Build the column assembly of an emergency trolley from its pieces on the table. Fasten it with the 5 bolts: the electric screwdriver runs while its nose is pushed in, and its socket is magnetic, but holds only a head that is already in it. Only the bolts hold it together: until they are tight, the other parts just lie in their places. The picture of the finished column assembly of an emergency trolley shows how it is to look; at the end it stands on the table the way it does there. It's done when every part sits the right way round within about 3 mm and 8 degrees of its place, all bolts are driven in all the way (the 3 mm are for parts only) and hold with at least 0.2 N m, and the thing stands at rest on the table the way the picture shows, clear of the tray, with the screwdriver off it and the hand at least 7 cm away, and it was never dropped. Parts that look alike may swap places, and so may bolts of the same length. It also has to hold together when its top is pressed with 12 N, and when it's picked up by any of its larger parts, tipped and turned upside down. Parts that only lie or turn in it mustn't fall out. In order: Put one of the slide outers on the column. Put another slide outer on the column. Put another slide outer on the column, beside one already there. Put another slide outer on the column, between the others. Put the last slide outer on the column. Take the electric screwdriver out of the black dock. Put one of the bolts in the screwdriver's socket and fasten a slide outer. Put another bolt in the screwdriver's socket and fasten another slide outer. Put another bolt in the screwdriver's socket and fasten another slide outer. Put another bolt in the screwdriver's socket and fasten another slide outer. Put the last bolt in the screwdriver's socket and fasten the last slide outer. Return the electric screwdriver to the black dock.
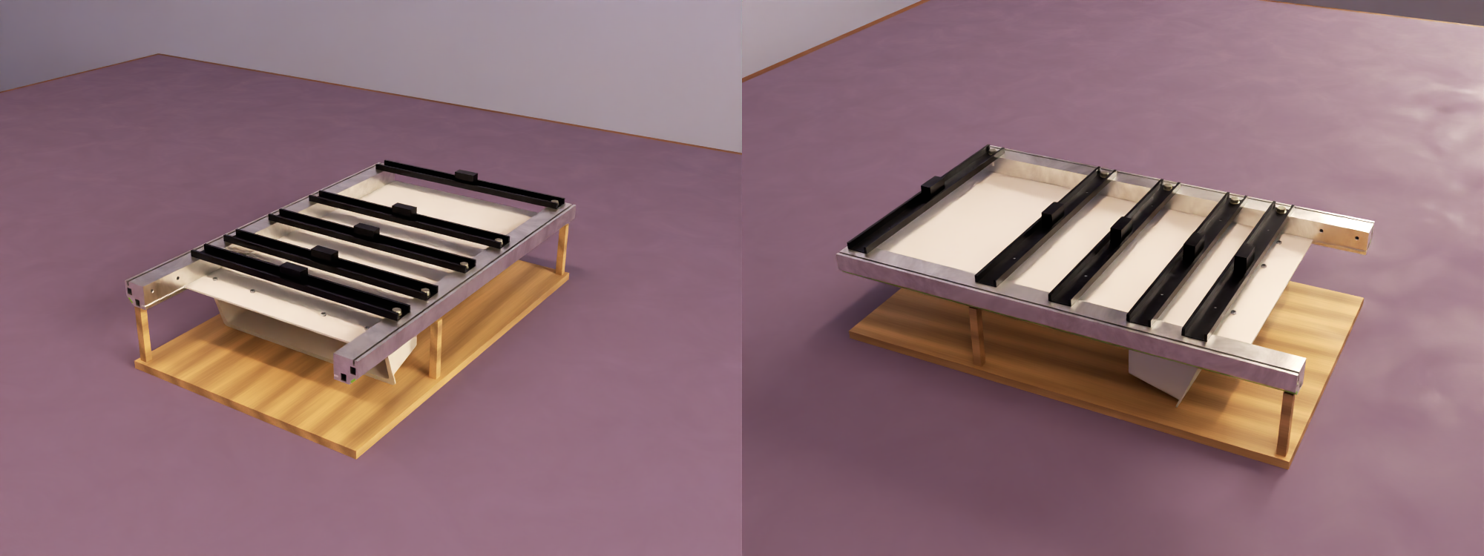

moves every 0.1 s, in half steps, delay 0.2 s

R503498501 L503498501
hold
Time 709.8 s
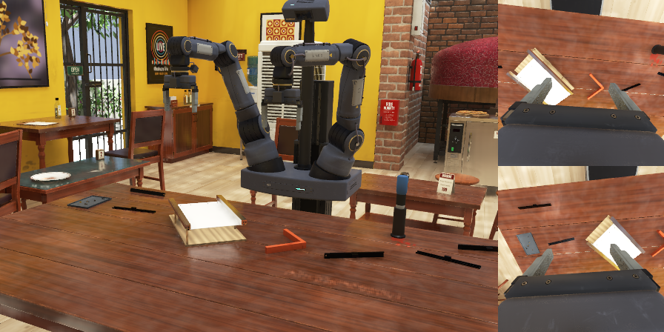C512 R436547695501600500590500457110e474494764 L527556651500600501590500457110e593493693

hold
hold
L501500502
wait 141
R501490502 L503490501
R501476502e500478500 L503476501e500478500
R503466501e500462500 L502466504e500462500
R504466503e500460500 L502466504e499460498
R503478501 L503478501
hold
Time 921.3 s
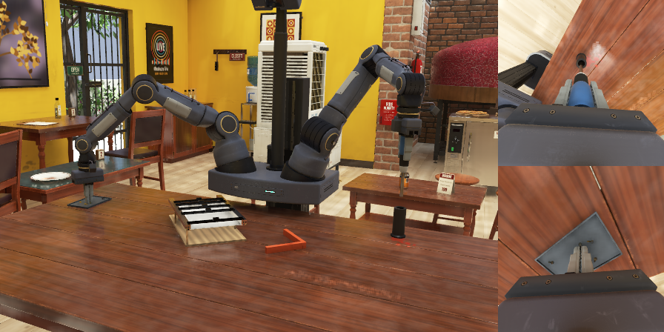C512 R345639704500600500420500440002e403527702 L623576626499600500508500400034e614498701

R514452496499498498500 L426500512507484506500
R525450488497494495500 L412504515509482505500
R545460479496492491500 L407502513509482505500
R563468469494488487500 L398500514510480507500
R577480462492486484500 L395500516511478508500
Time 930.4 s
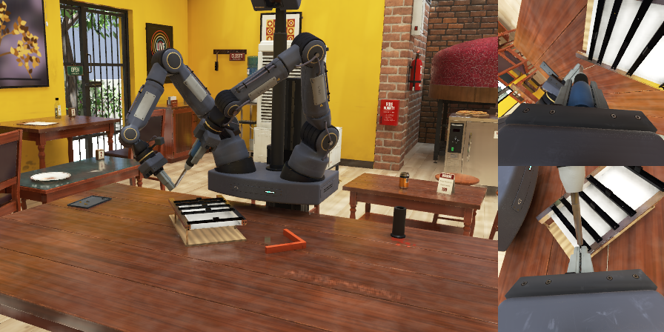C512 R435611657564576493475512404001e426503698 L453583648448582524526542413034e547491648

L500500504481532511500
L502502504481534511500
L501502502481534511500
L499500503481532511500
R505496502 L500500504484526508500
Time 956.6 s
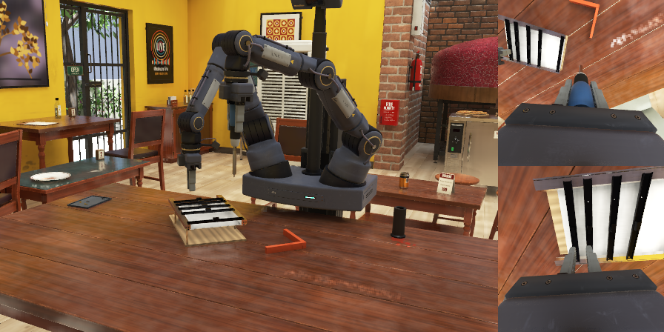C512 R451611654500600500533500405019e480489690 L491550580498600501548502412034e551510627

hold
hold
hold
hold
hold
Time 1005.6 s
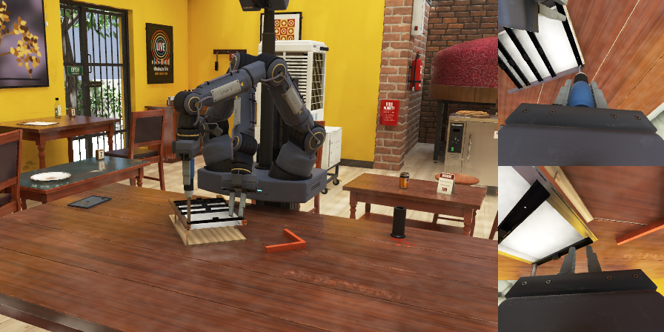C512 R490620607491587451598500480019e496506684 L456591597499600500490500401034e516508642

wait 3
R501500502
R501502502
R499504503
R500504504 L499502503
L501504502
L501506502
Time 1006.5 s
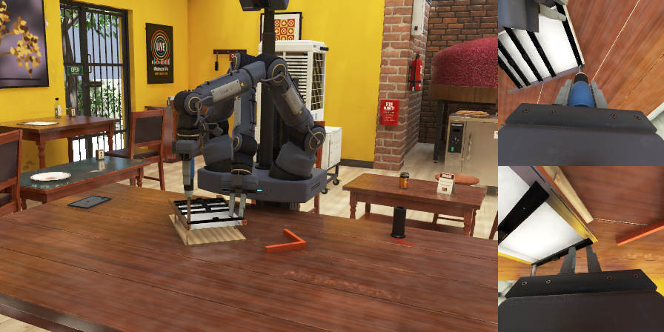C512 R491620607491587451598500481019e496507684 L456591597499600500490500401034e516508642

L501506502
L499506503
L499506503
hold
hold
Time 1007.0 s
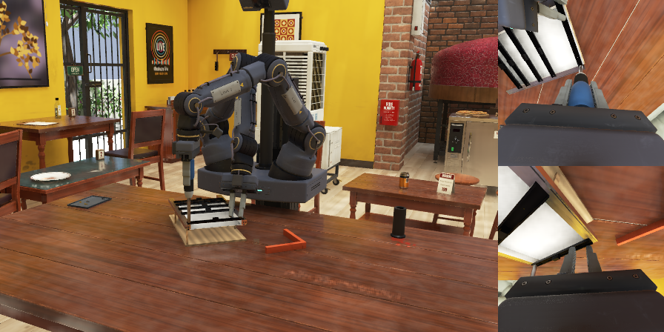C512 R491620607491586451598500481019e497507684 L456592597499600500490500401034e515508642

L499506503
hold
L499508503
hold
R499502503
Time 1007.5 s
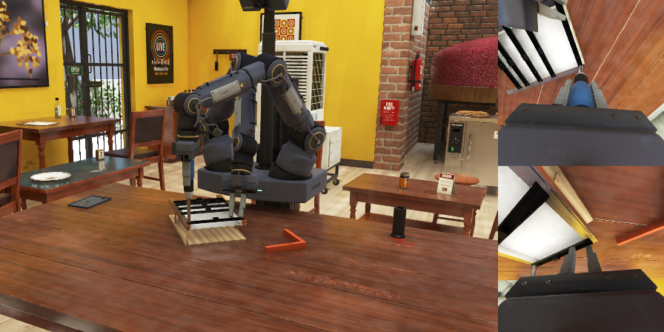C512 R491620607491586451598500481019e497507684 L456592597499600500490500401034e515508642

hold
hold
L502506504
hold
L500508504
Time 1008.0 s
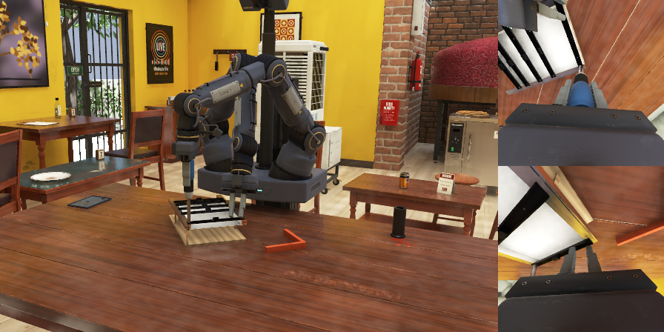C512 R491620607491587451598500481019e497507684 L456592597499600500490500401034e515508642

hold
hold
hold
hold
L501508502
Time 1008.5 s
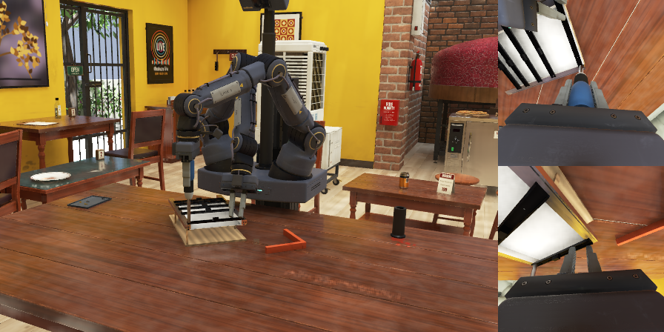C512 R491620607491587451598500481019e497507684 L456592597499600500490500401034e515508642

hold
hold
hold
hold
hold
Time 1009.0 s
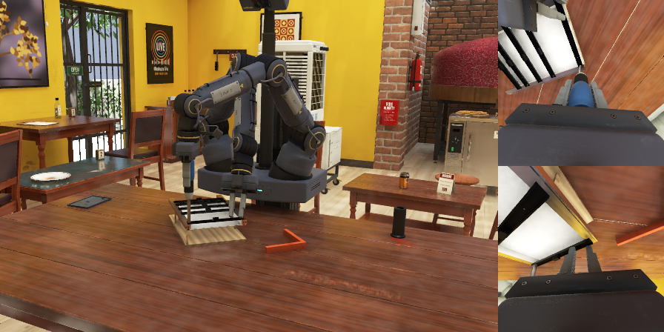C512 R491620607491587451598500481019e497507684 L456592597499600500490500401034e515508642

hold
hold
hold
hold
hold
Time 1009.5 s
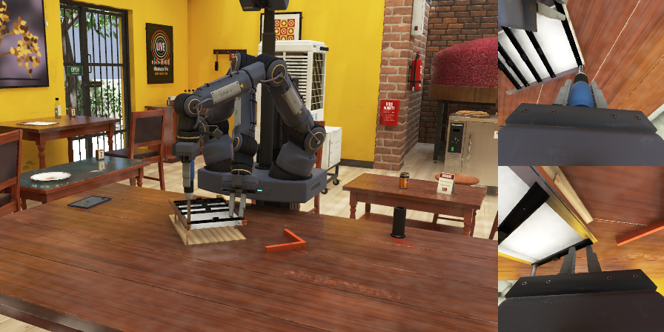C512 R491620607491587451598500481019e496507684 L456593597499600500490500401034e515508642

hold
hold
hold
hold
hold
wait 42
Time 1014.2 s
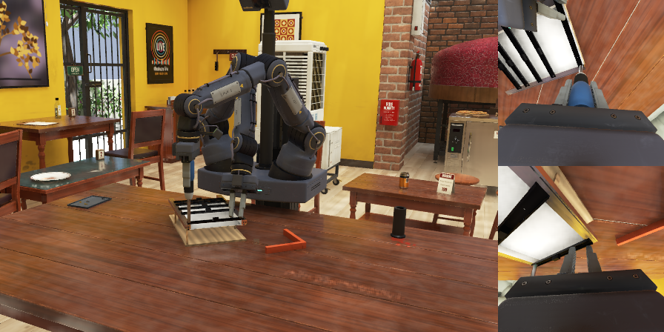C512 R491620607491587451598500481019e496507684 L456593597499600500490500401034e515508642

hold
hold
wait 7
R499500503
R499494503 L501502502
R500482504 L501498502
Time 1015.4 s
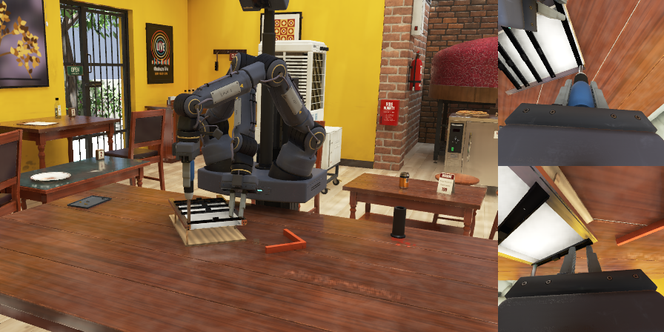C512 R491620607491587451598500481019e496507684 L456593597499600500490500401034e515508642

R496472506500502500500 L499494503
R487464510500506500500 L501490502
R474464516501512497500 L501482502
R461472525500518496500 L499468503
R445482534501524493491 L497458504
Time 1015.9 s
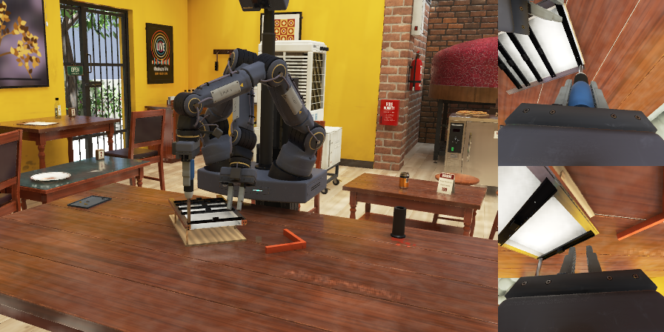C512 R488614609489587452597499477019e494503687 L456592597499600500490500401034e516508642

R431494541500530491500 L500464504
R422504545502534490500 L499472503
R422510550502536490500 L498480501
R419510553502536490500 L499486503
R423508552502534490500
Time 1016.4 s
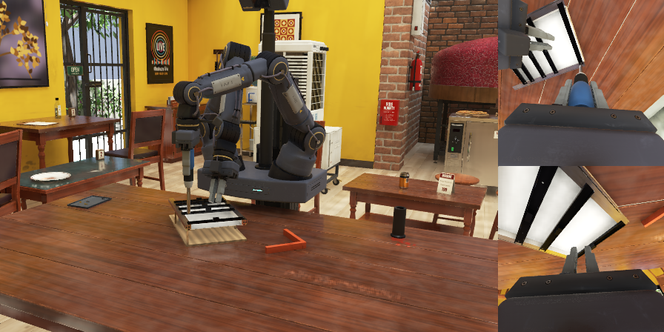C512 R469612620483589457586492449010e487497692 L455583597499600500490500401034e517506643

R422508550500536491500
R422508550500536491500
R423508552502536490500
R415510555502536490500
R415512555502534490500
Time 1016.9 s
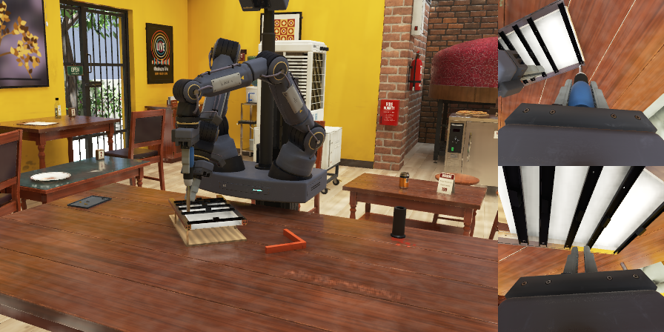C512 R447614634478591465563485424010e477494692 L455582597499600500490500401034e517506643

R416512552502536490500
R420510551503536492500
R424506551503534492500
R423502552500536491500
R423500549500536491500
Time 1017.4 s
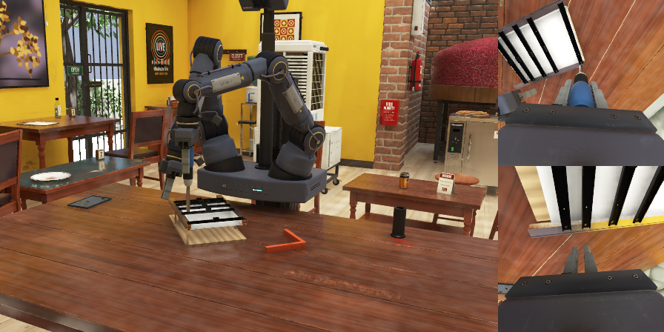C512 R427617646477593473536483408010e463493691 L455582597499600500490500401034e517506643

R423502549502536490500
R425504548502536490500
R424506551502536490500
R423506552502534490500
R423504552500534491500
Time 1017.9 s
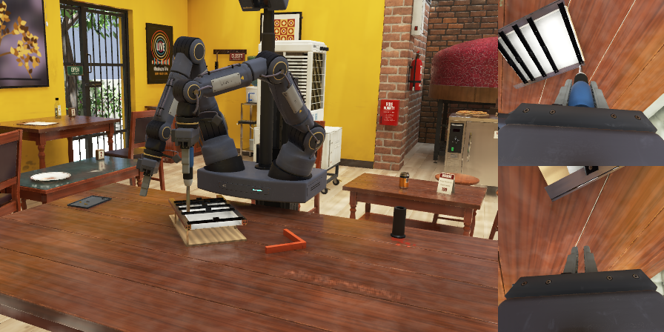C512 R406619660478596482501482402010e446492695 L455582597499600500490500401034e517506643

R417504554500536491500
R419504553502536490500e443514520
R423504552502536490500
R424504551503536492500
R428504549503534492500
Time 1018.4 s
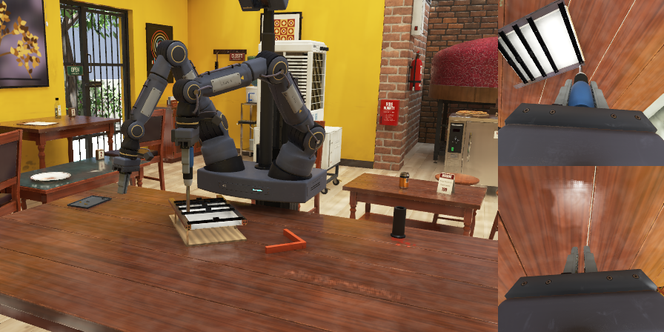C512 R383620674483598490467485407010e429495701 L455582597499600500490500401034e517506643

R424506551502534490500
R421506552500536491500
R424506551500534491500
R428506549502534490500
R426508550502536490500
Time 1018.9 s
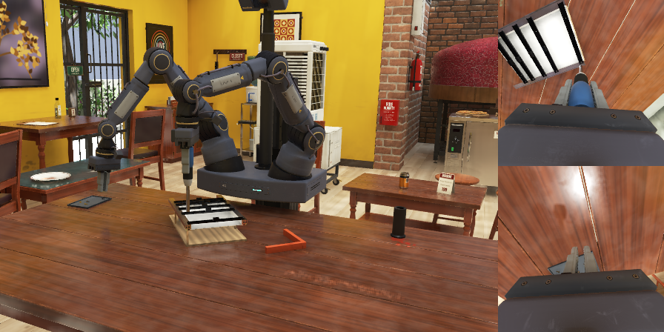C512 R362622687490599496437491423010e417502704 L455582598499600500490500401034e517506643

R430508548501534493500
R435510546501532493500
R446516536501526493500
R462522522500520496500
R475528514499514498500
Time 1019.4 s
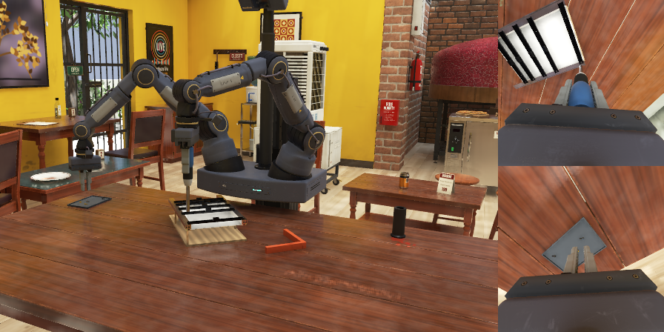C512 R343625700499600500415499447010e404513704 L455582598499600500490500401034e517506643

R488528508500506500500
R497528504
R502524499
R501514502
R501504502
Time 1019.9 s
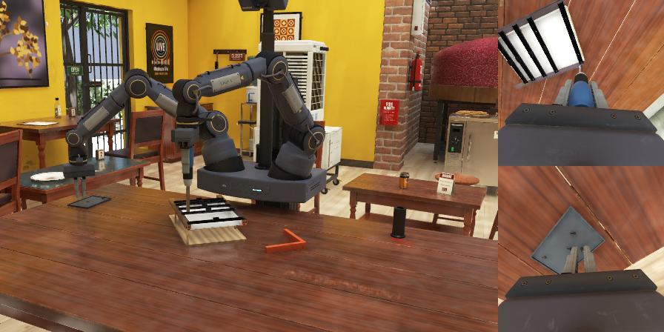C512 R338634702501600500411501454010e396523703 L455582597499600500490500401034e517506643

hold
hold
R503498501
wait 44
R501502502500502500500
R500506500500504500500
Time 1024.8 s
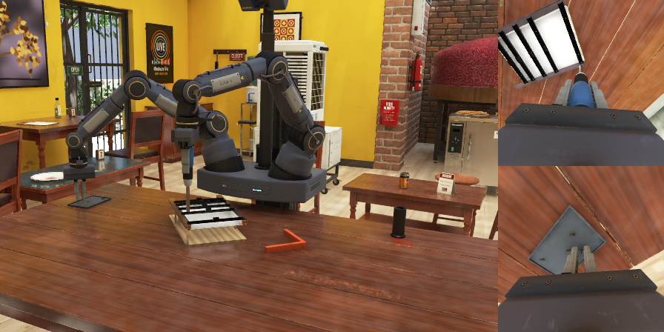C512 R337635703500600500411500454010e396524703 L455582598499600500490500401034e517506643

R500510500500506500500
R500510500500508500500
R503508501
R503506501
R503504501
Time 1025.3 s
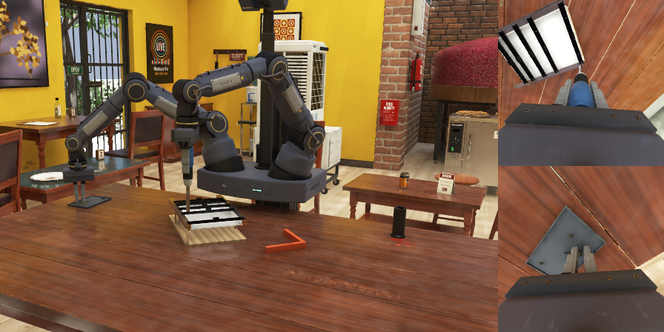C512 R337638702501600500409501458010e395526703 L455582597499600500490500401034e517506643

R501502502
hold
hold
R503498501501502502497
hold
R503498501500500500500
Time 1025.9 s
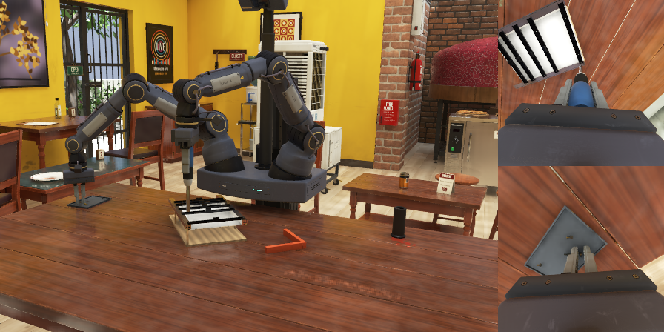C512 R337639702501600500409501458010e395527702 L455582597499600500490500401034e517506643

hold
R503498501500500500497
hold
hold
hold
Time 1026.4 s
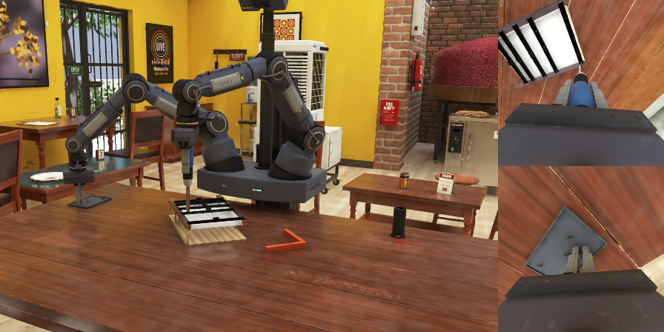C512 R337639703500600500409501459006e395527702 L455582598499600500490500401034e517506643

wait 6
R503494501
R504492505
R509492509
R514494516
R517496518
R521498521
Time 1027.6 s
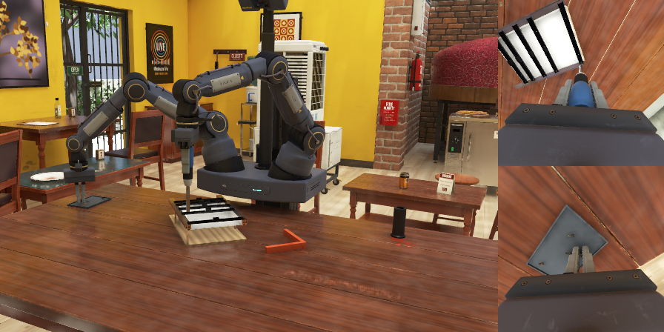C512 R338638704500600500409501459006e396525703 L455582598499600500490500401034e517506643

R522498523
R522496523
R520496524
R517498523
R512500516
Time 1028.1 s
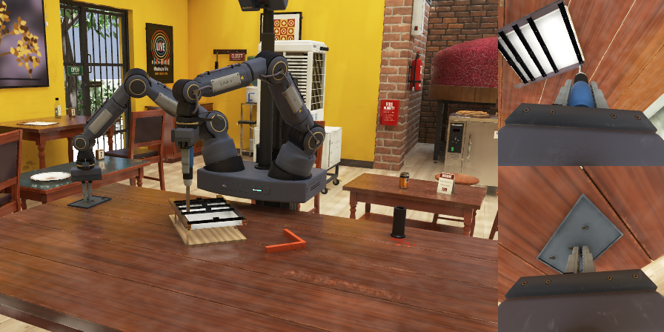C512 R343638709500600500409500459006e397522705 L455582598499600500490500401034e517506643

R507502510
R504504505
R503504501500500500509
hold
hold
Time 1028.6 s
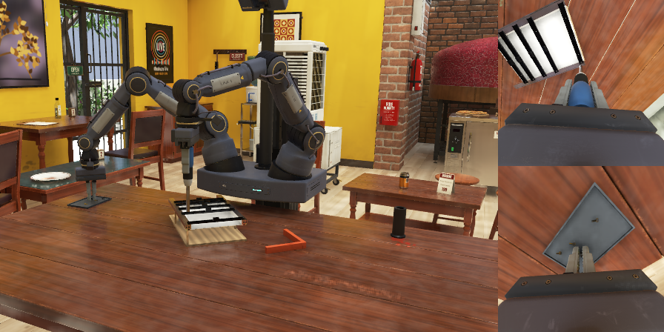C512 R345639713500600500409500459006e396521707 L455582598499600500490500401034e517506643

R503498501
hold
hold
hold
hold
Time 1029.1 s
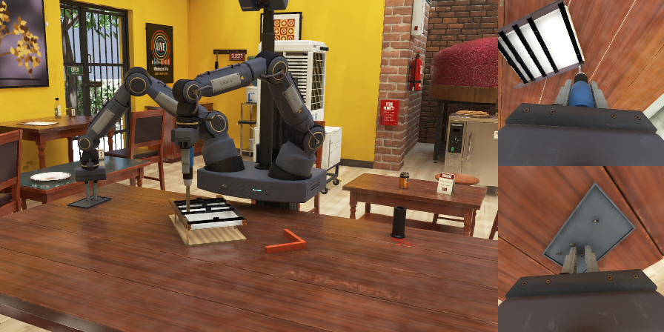C512 R345639713500600500409500459015e396521707 L455582598499600500490500401034e517506643

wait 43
R503496501
R503492501
R501484502
R498478505
R496468511
R494460516500500500496
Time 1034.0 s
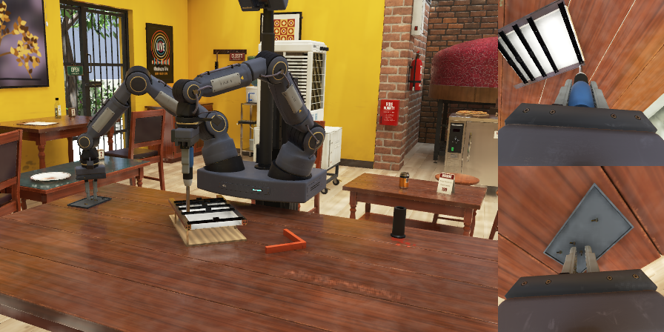C512 R345637713500600500409500459015e397520707 L455582598499600500490500401034e517506643

R495466518
R495476518
R497494512
R499512507
R501522502
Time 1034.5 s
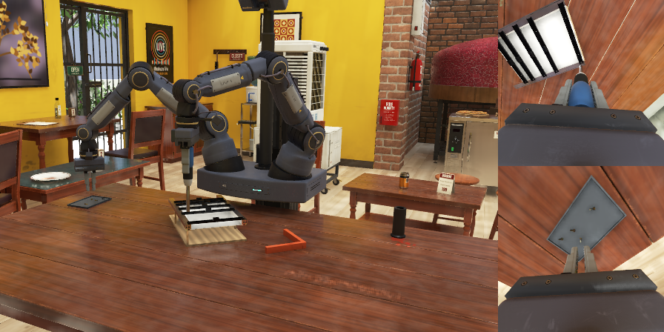C512 R343630717501600500409501459011e399516710 L455582598499600500490500401034e517506643

R502522499
R502516499
R503512501
hold
R503500501
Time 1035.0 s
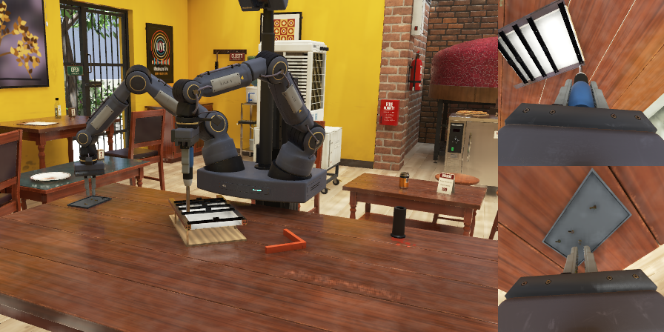C512 R343635717501600500409501459011e396519710 L455582597499600500490500401034e517506643

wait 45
R503500501
R503502501
R503506501500502500500
R503510501
R503512501498502501500
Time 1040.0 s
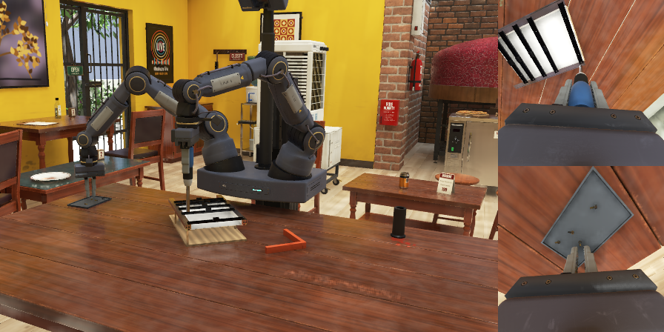C512 R343636717501600500409501459011e396520710 L455582598499600500490500401034e517506643

R503508501
R504506503
hold
hold
R503500501500500500497
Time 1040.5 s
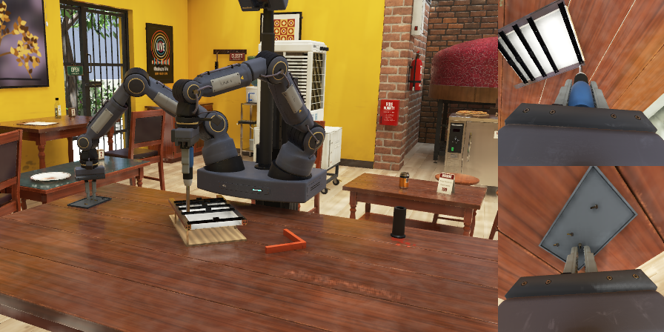C512 R343639717500600500408500460011e395521710 L455582597499600500490500401034e517506643

hold
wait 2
R503500501500502500497
hold
R503500501500500500500
hold
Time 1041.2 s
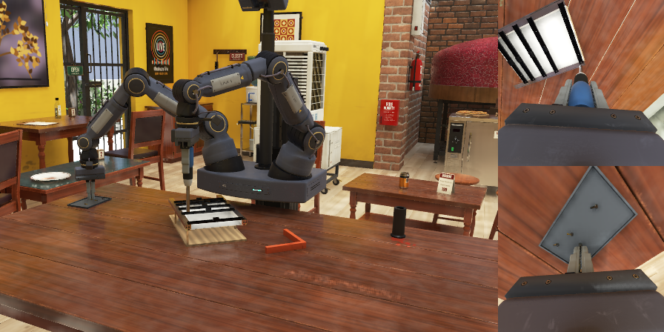C512 R343639717500600500408500461002e395521710 L455582598499600500490500401034e517506643

hold
hold
hold
hold
hold
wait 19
